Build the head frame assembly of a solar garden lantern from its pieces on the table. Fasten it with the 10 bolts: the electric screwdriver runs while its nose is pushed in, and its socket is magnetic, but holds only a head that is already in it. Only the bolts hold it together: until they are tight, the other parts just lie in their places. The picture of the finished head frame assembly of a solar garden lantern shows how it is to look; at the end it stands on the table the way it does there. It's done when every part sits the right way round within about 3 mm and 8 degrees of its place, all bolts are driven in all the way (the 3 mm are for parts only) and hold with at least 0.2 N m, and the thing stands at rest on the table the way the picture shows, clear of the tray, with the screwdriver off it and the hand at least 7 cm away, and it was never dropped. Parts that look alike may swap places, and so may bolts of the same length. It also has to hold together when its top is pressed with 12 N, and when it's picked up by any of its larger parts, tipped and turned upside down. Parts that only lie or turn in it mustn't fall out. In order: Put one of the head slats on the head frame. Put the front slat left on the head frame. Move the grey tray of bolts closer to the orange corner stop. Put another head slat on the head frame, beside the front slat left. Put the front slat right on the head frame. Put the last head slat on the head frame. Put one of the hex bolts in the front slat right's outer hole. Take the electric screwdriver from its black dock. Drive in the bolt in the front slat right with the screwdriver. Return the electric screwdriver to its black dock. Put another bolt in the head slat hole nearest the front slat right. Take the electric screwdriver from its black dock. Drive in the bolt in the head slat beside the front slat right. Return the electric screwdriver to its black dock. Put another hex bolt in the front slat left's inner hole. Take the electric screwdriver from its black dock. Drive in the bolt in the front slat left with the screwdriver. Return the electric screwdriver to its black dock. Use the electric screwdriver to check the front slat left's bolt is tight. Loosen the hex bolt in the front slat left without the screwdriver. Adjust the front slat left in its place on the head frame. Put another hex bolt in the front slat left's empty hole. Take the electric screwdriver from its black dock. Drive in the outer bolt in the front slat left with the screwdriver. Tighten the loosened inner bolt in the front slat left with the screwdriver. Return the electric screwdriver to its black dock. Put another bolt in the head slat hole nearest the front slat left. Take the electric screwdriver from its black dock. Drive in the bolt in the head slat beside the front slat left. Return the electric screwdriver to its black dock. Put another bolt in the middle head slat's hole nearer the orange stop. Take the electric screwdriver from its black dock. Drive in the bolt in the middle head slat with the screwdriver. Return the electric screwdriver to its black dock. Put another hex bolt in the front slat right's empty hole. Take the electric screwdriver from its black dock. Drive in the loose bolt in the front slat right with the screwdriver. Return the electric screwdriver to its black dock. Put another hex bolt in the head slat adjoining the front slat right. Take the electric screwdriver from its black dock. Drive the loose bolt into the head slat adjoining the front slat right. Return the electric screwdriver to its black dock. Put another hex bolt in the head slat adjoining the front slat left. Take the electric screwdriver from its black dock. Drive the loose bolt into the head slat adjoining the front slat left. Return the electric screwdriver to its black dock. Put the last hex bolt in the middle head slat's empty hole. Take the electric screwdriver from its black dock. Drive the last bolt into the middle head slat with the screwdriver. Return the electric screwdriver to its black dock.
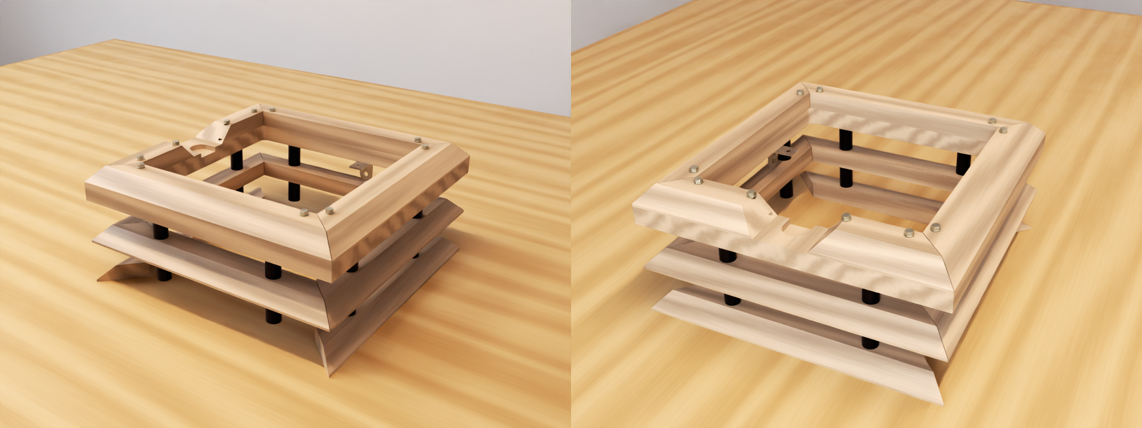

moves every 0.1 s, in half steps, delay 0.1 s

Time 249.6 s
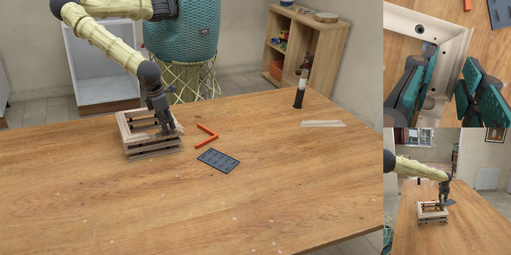C533 R478673519524597509535500406032e375576584

R503510500
R503510500
R501510502
R501508502
R501508502
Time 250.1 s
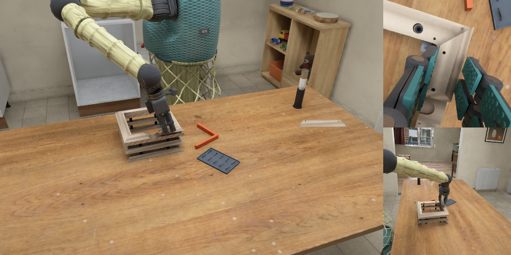C533 R478676519524597509535500406032e376577583

R501508502
R500506500
R502502499
R502502499
R501504502
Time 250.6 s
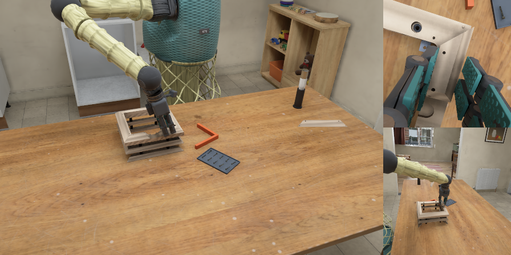C533 R478678519524597509535500406032e376577583

R501498502
hold
hold
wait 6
R501500502
R501504502
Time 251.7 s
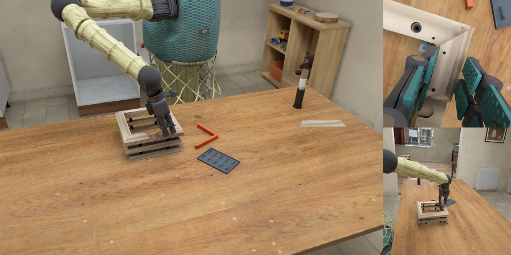C533 R479677519524597509535500406032e377577583

hold
hold
hold
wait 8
R500502503500502500512
hold
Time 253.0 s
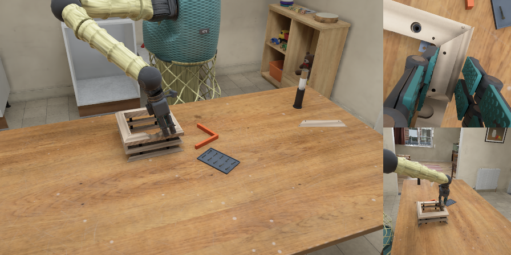C533 R479678519524597509535500406033e377577583

R500500500500500500500
hold
hold
R501500502499500506500
R500502500496500511500
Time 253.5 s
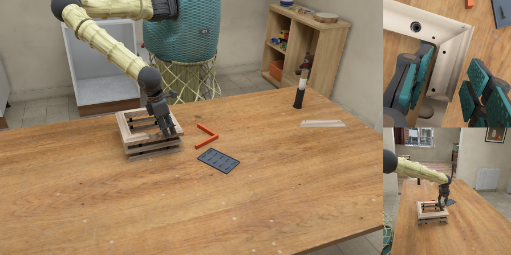C533 R478678519524597509535500406044e377577583

R500506500492500519500
R498510501492500525500
R500508500492500525500
R498508501492500522500
R498504501494500515500
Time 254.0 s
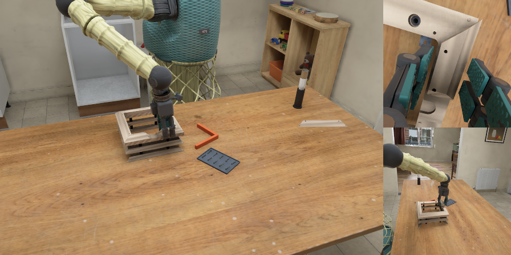C533 R478680519506600503535501406044e384572579

R501500502496500508500
R501500502498500504500
R501500504
hold
hold
